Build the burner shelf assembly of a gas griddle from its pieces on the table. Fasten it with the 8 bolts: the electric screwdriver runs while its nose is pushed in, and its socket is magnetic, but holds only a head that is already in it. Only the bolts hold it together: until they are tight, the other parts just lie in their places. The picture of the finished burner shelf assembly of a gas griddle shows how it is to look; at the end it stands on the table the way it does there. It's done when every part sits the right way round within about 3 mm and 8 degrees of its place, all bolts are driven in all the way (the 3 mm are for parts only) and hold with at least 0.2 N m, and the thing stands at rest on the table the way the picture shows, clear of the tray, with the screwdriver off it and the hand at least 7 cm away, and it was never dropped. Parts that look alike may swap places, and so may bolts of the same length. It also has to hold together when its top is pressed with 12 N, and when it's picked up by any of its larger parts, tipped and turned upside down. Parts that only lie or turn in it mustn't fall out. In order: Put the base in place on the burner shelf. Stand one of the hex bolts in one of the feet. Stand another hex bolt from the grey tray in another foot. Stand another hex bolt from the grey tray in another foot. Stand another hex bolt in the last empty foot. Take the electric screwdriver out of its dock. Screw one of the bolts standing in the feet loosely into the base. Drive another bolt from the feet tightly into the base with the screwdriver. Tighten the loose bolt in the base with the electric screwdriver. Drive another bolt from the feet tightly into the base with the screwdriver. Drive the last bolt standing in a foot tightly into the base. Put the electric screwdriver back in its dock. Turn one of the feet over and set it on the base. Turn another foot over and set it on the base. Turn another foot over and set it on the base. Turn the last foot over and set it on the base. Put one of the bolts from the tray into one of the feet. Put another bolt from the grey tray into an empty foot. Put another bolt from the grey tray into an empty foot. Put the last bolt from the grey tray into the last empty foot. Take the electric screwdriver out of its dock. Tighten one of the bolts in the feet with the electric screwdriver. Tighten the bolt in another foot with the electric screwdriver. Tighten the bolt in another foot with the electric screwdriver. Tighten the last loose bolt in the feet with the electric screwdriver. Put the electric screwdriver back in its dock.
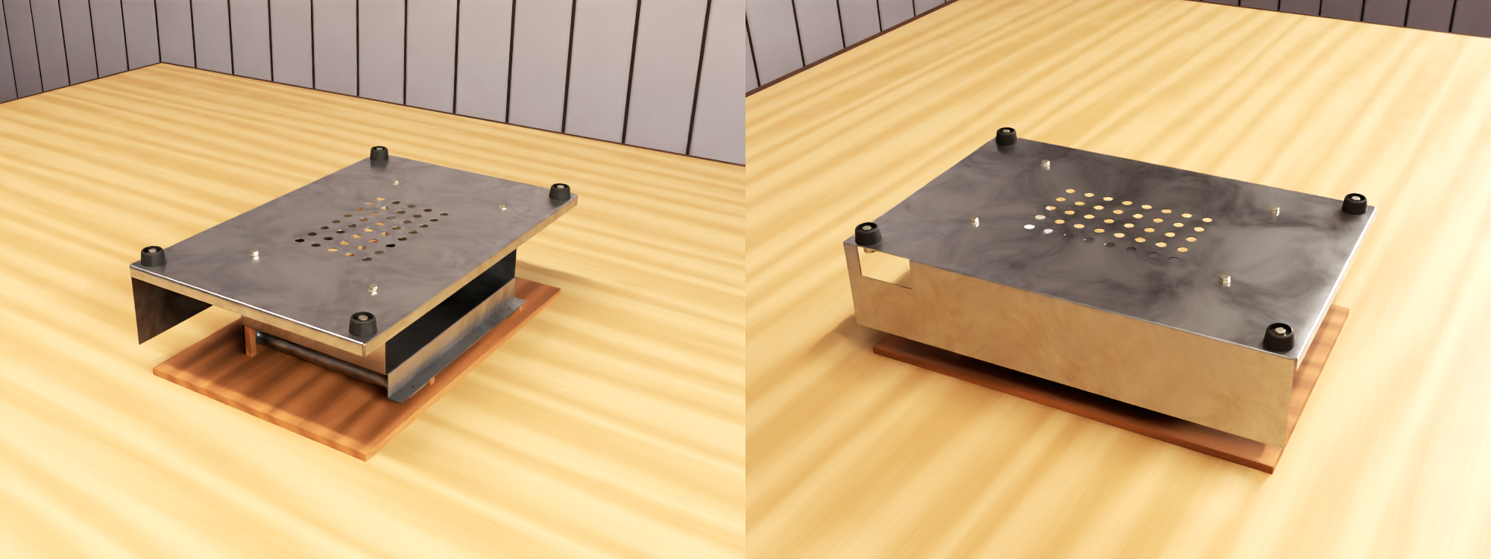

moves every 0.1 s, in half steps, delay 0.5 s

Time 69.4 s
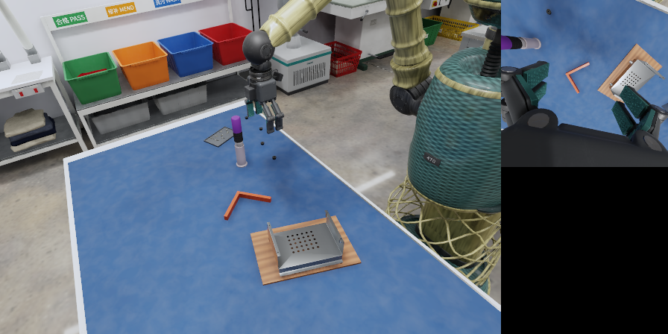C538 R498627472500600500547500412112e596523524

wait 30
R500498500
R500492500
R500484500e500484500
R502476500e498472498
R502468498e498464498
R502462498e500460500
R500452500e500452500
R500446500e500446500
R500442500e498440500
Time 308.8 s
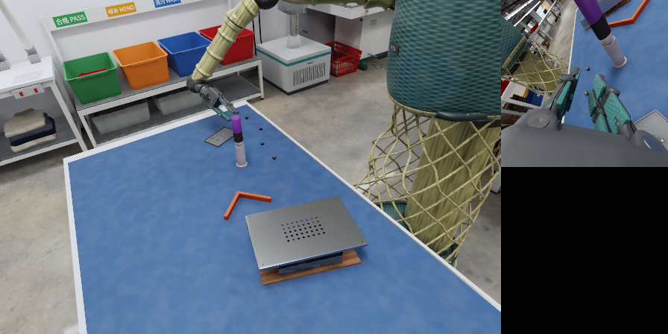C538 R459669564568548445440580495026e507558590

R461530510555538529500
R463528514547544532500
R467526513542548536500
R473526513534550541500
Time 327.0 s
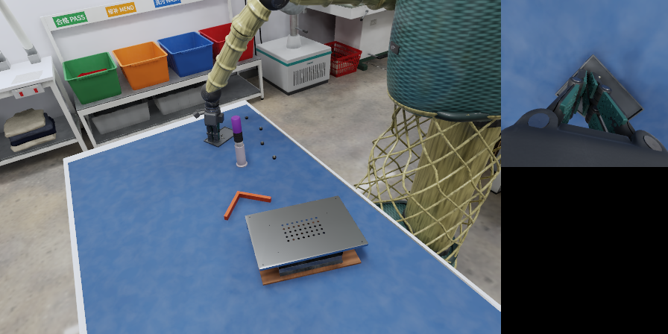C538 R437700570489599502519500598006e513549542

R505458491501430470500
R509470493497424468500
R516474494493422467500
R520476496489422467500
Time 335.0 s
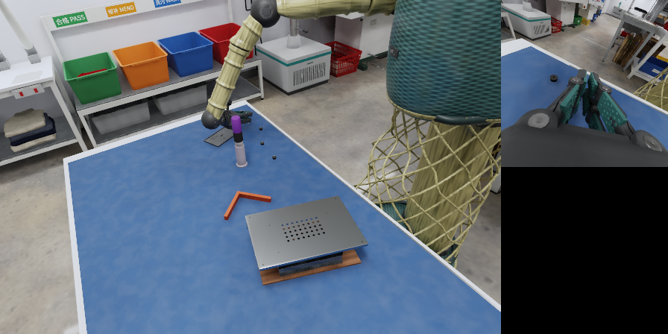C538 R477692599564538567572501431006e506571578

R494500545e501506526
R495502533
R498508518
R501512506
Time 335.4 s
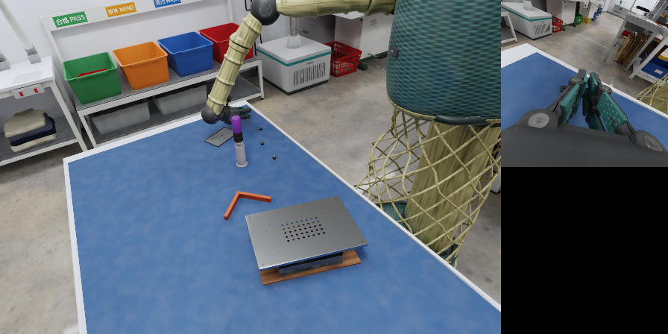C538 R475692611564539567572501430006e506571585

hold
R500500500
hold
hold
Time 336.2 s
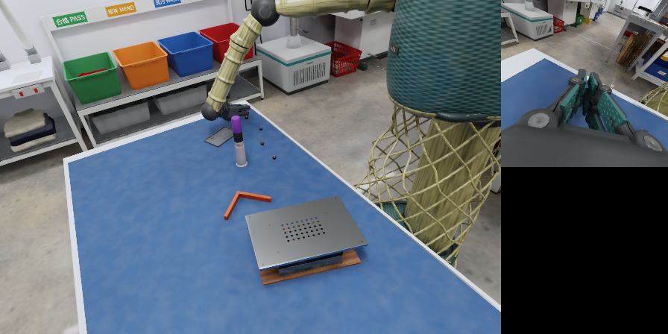C538 R474693619563539567572501431006e507573589

R500506498
R500506500
hold
hold
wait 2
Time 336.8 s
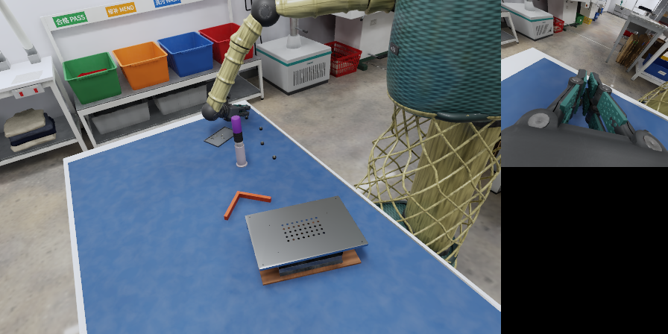C538 R474694619563539567572501431006e507573589

hold
R502500500
hold
R500502502
hold
R502500502
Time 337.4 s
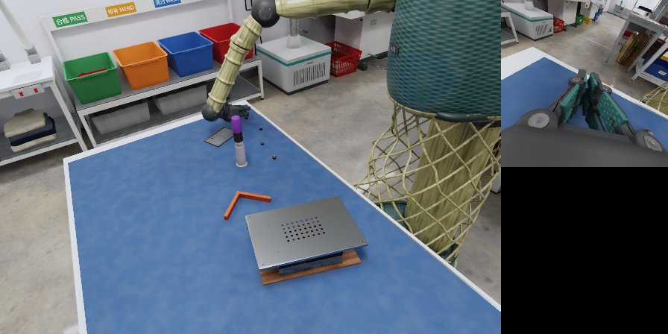C538 R474694619563539567572501431006e507574589

R502498500
R500498500
R500500500
R500502500
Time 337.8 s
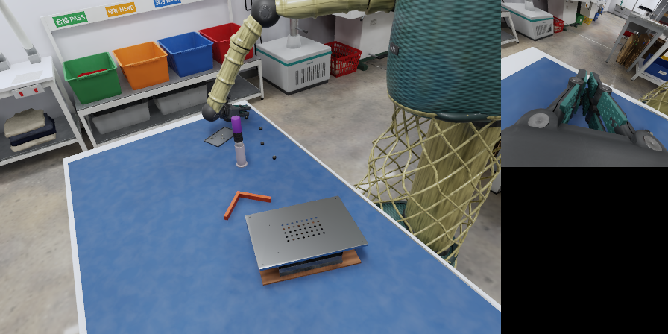C538 R474694619563539567572501431006e507574589

R502502498
R500502498
hold
R500502498
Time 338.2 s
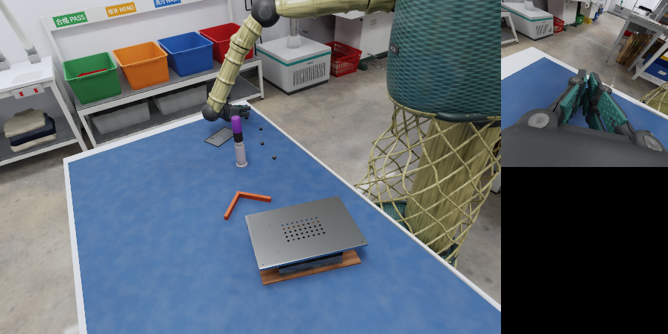C538 R474695619563539567572501431006e507574589

hold
hold
R500502500500500500500
hold
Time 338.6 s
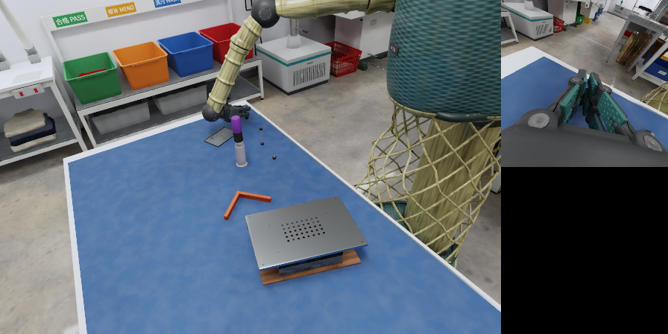C538 R474695619563539567572501431006e507574589

hold
hold
hold
Re500500379
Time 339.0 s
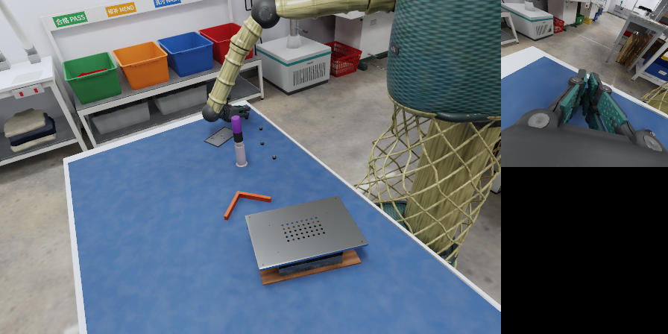C538 R474695619563539567572502431006e507575589

hold
R495496494502498500500
R498496496504500498500
R498500502505500493500
R498502500509500491500
R498502496511498491500
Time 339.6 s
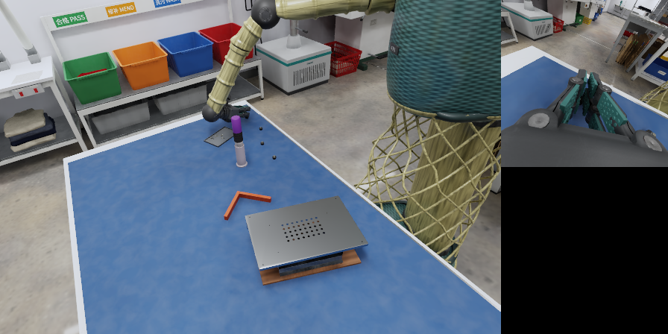C538 R475696619564538566572501430006e506575582

R498504496509498489500
R498504498507500491500
R498504498507500493500
R500502496505500493500
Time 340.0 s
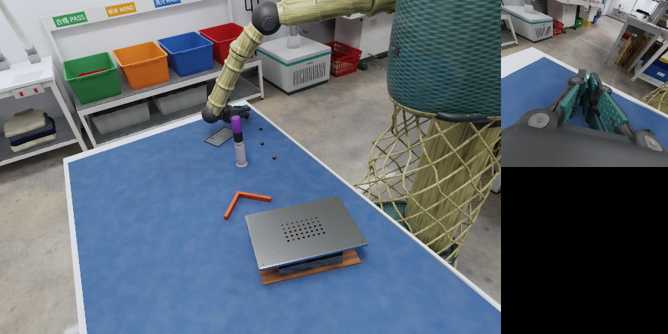C538 R474695619565536568572501431006e507578573

hold
hold
hold
hold
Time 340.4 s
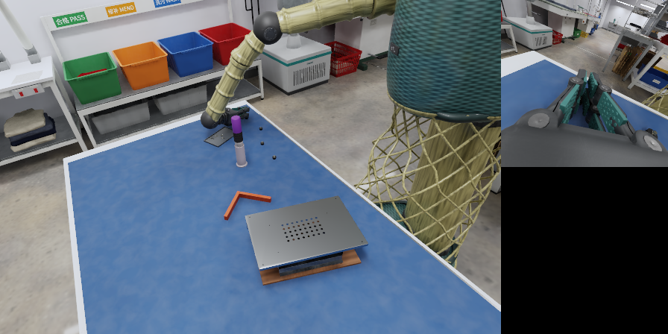C538 R473696618567526570572500431006e508586571

hold
hold
R500500500500500500518
hold
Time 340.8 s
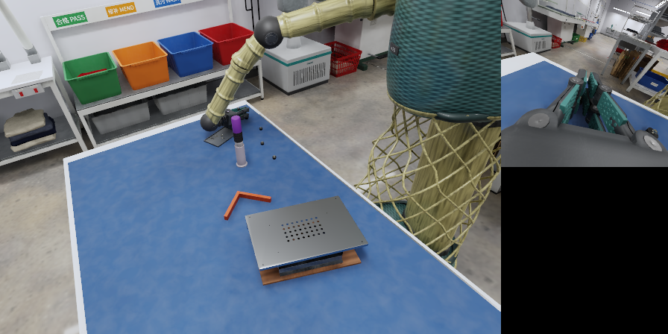C538 R473696618567523570572500431006e508589570

hold
hold
hold
hold
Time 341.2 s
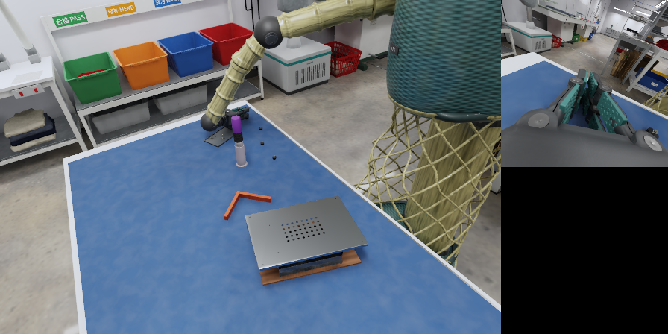C538 R473696618567523570572500431006e508589570

hold
hold
hold
hold
hold
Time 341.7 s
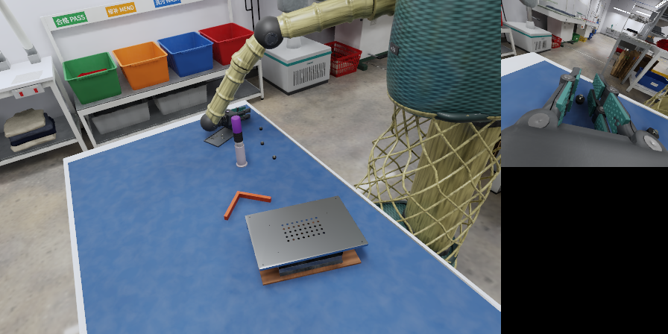C538 R473696618567523570572500431024e508589570

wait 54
R500494498
R495478492
R490460485500500502540
R485440469496500502540
R484428455492500505539
R488426441487500509500
R493430428481500514500
R496436422476498518500e507376489
R500440418470498521500
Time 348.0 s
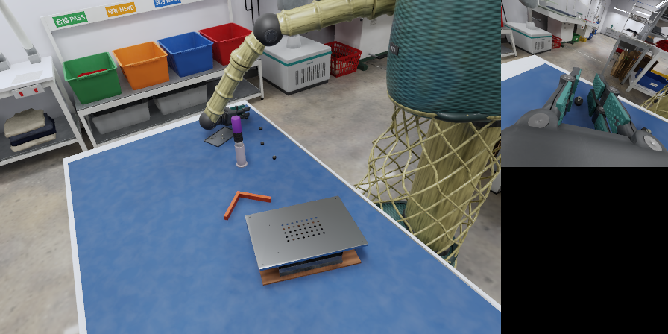C538 R472692616567523571572500431031e508585569

R500442420468500521500
R502442417468500521500
R502442415468498523500
R502442413466498523500
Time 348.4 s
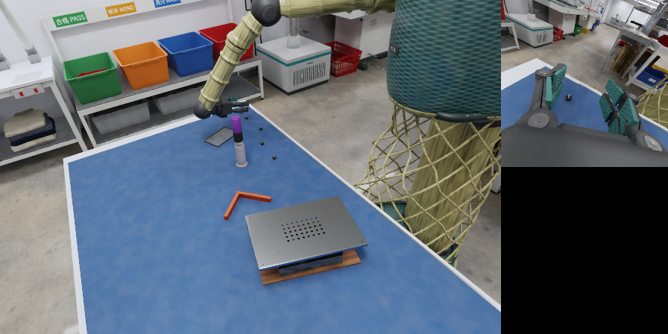C538 R469677604564534568573499432070e508563564

R502442413466498523500
R500444416468496523500
R502444413468496525500
R504442413466496525500e544414534
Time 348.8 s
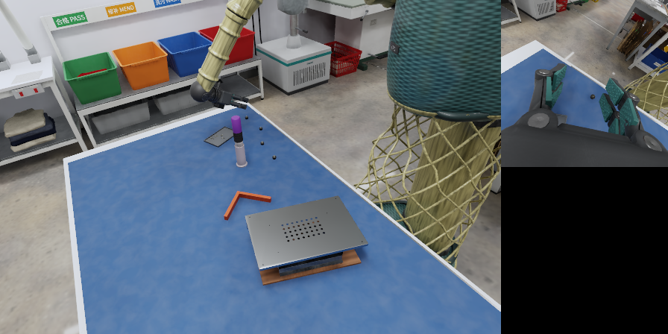C538 R469664586556558559575495434070e511537563

R506442415466496525500
R506442417468496525500
R504442413468496525500
R503446409468496525500
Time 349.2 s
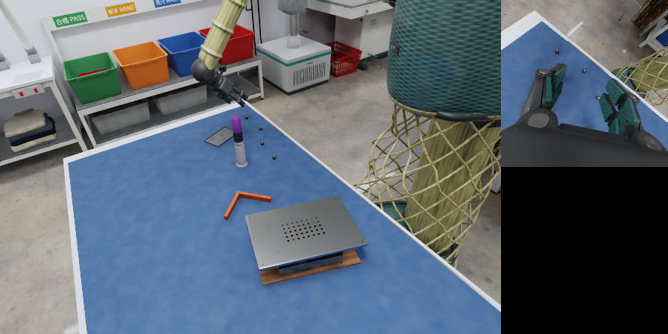C538 R469652568541579545578494438070e519514565

R503458407470496523500
R502480413474496521500
R500528434481496516500
R497570454487498509500
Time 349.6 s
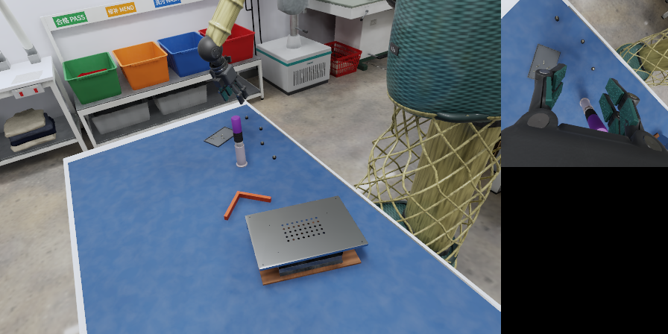C538 R470640549523594525582496442070e529496570

R500594476492500505500
R499594494
R502582502
R502566500
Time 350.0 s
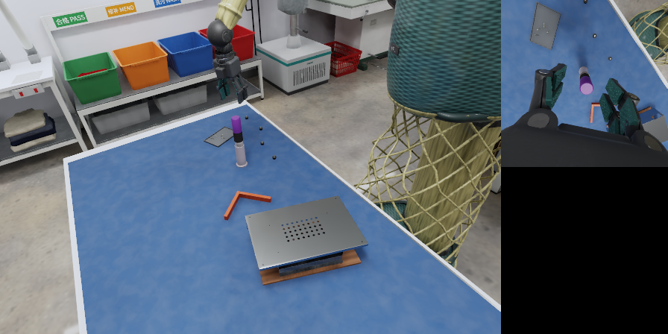C538 R471631530505600506584499446070e536486572

R498550500
R500536500
R500518500
hold
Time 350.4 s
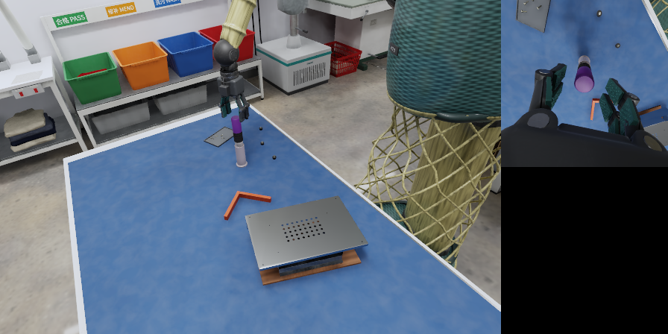C538 R471650524500600500585500447070e528498566

hold
hold
hold
hold
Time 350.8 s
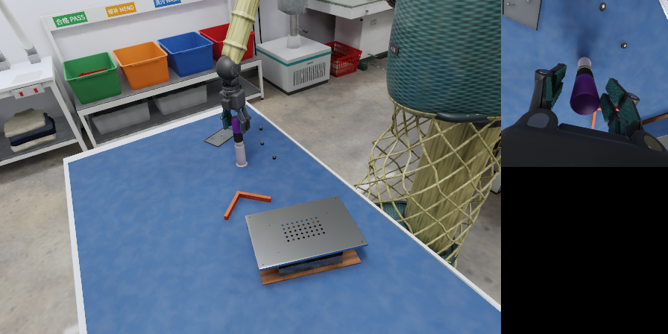C538 R471660523500600500585500447070e525503564

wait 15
R500504500
R500512500
R500522498
R500524498
R500524500
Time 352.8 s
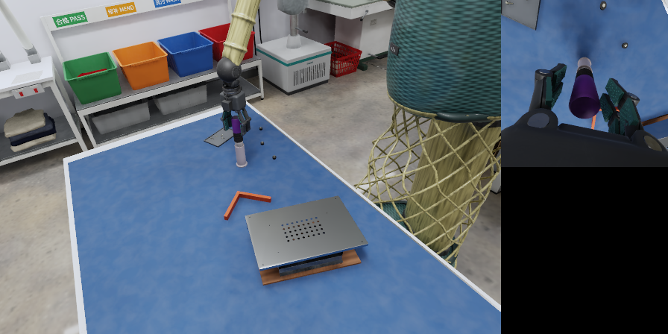C538 R471660524500600500585500447070e525503564

R500524500
R500520498
R500510498
hold
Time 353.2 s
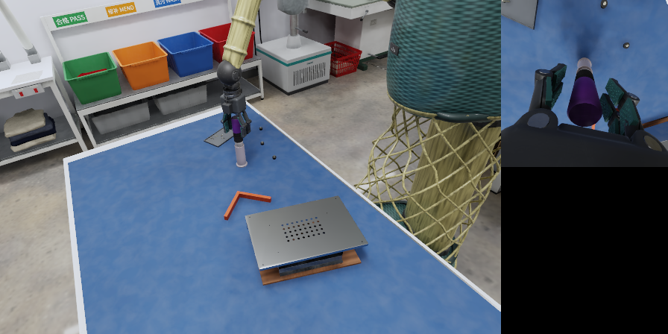C538 R471664523500600500585500447070e524505563

R502500500500500500460
R502500502500500500460
R500500500502500500460
R500500500502500500460e498500502
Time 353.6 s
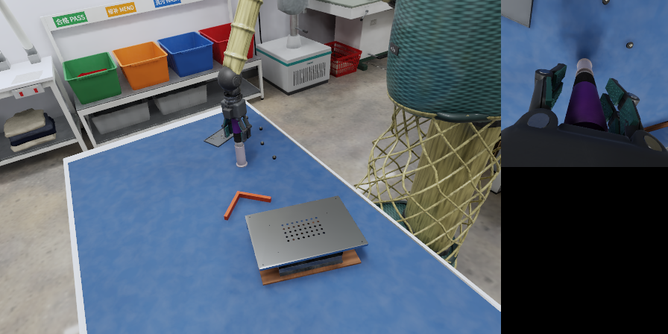C538 R470669523500600500585500447070e522509562

R500500500500500500490
R500500500498500500490
R500500500500500500490
hold
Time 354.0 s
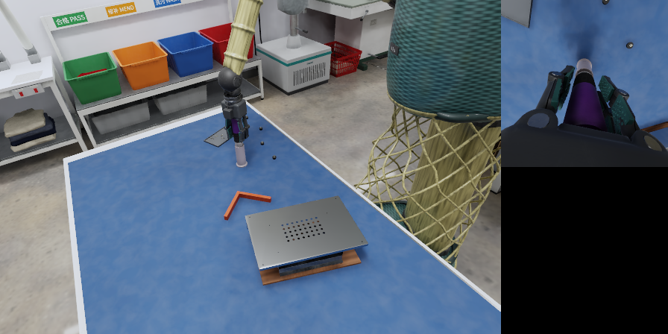C538 R471669523500600500585500447035e522509561

hold
hold
hold
hold
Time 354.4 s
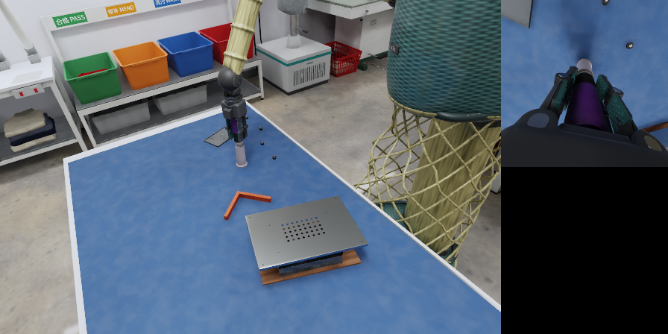C538 R471669523500600500585500447034e522509562

hold
hold
hold
hold
hold
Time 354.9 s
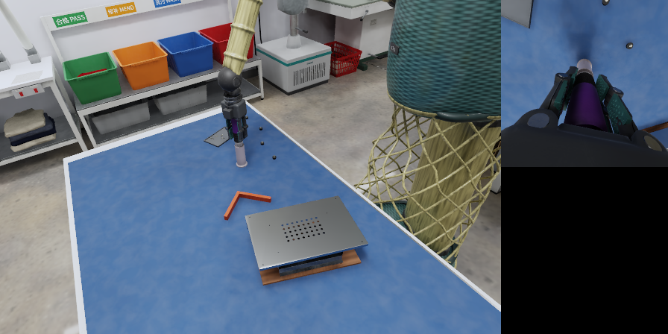C538 R471669523500600501585500447034e522509562

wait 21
R500498500
R500492500
R500478500
R502462500
R502444500
R500426498
R500414498
R502406498
R503404506
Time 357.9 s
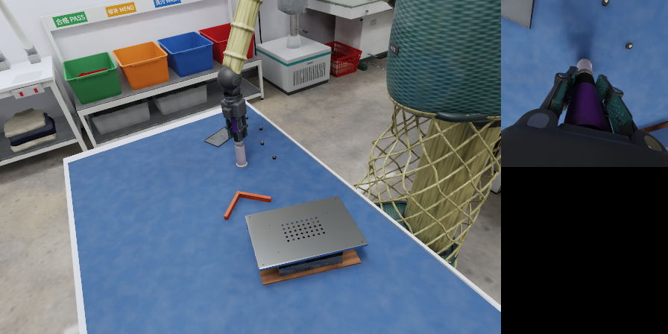C538 R471667523500600501585500447034e522508562

R502414524500504500500
R501438550500512500500
R501472576500524500500
R501500592500538500500
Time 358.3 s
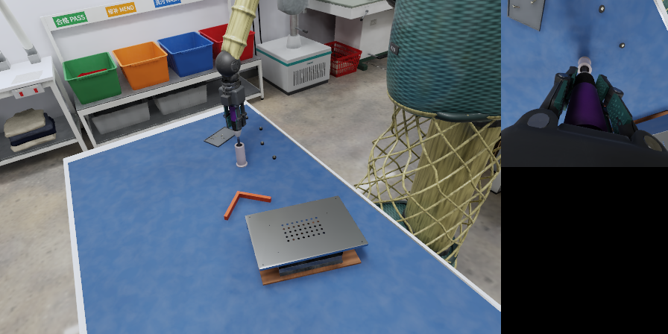C538 R471652523500600501585500447034e528498566

R502516598500550500500
R501518596500554500500
R503520596502556500500
R501522596502558500500
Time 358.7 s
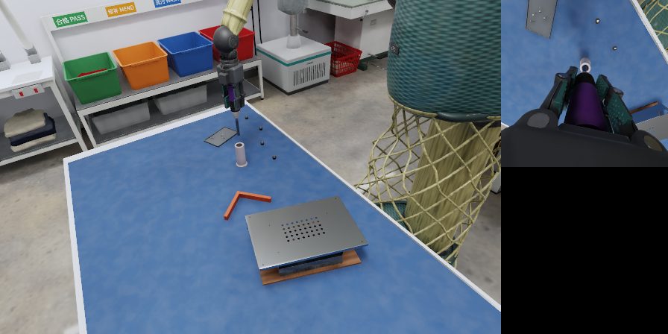C538 R471634531500600501581501441034e537485575

R501524596502558500500
R501524596502558500500
R504522598502558500500
R503522596500556502500
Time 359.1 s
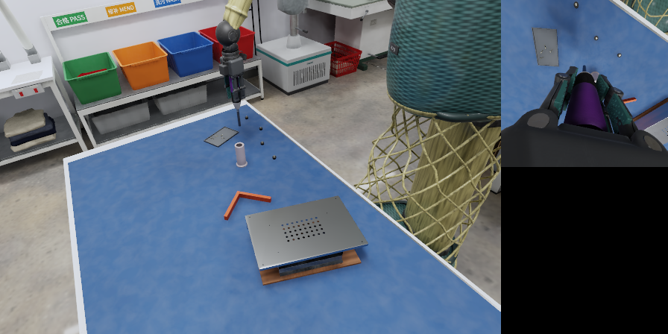C538 R471638549500600500558500419034e537484580

R503522594500556502500e491514533
R501522596502556500500
R501522596502554500500
R503522594502548500500
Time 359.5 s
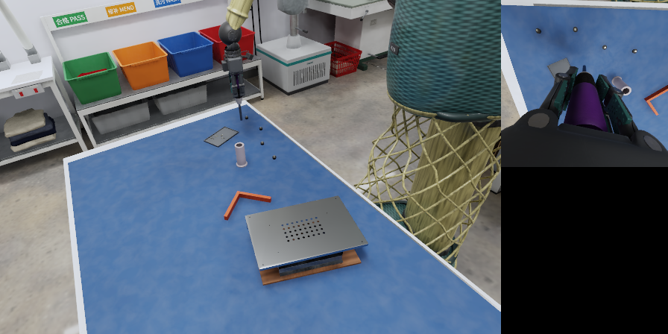C538 R472643571500600501517500401034e536485584

R505522592502536500500
R504520584500522500500
R503518570500510502500
R501516552502504502500
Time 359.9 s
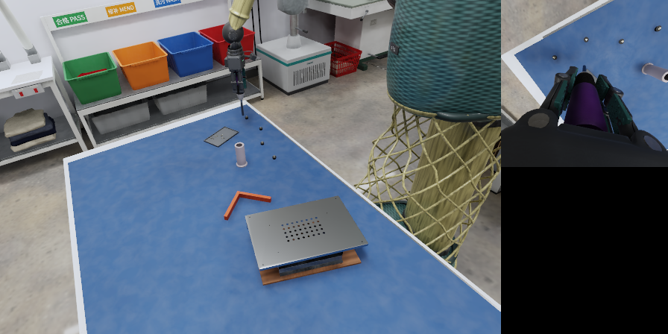C538 R472649592500600500474501403034e534488591

R503516528
R503514510
hold
R500498500
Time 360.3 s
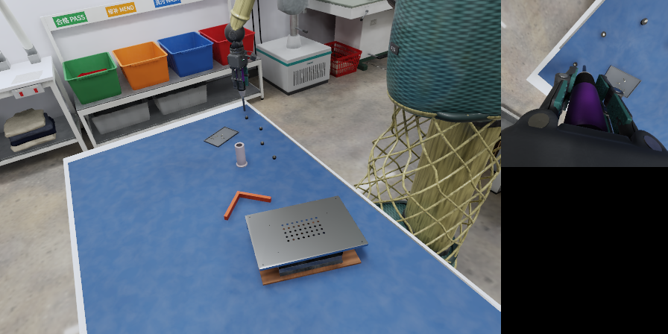C538 R473654612501600501448501414034e532493601

hold
hold
hold
hold
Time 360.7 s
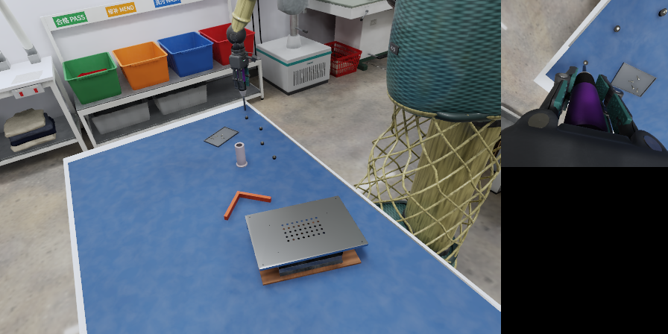C538 R473659620500600501447501415034e531496605

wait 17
R502504498498500500500
R504514498
R506522497498500500500
R508526495
R506518495
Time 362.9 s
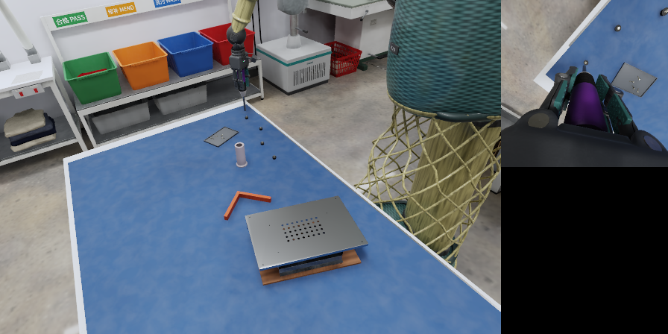C538 R473659620500600501447501415034e531496605

hold
hold
hold
hold
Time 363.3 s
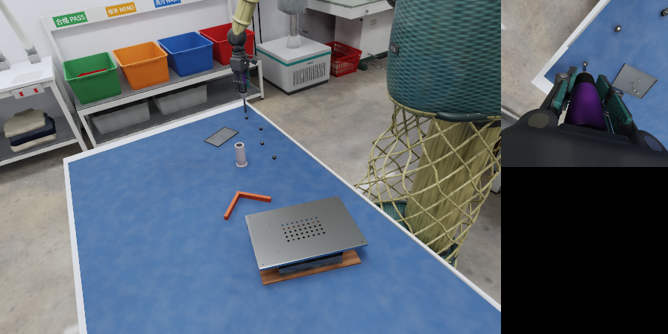C538 R474662620500600500447500415034e529499607

hold
hold
R502498500
R500502500
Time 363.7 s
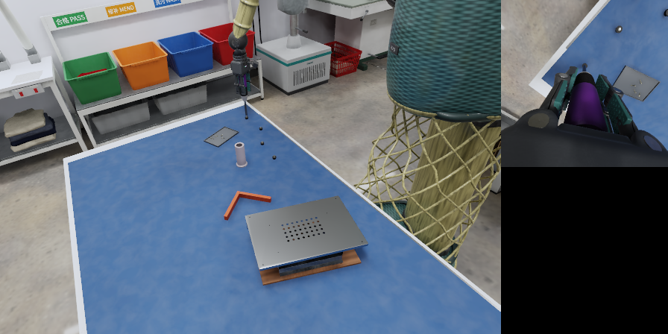C538 R474665619500600500447500415034e528500607

R500504500
R500504500
hold
R502500498
hold
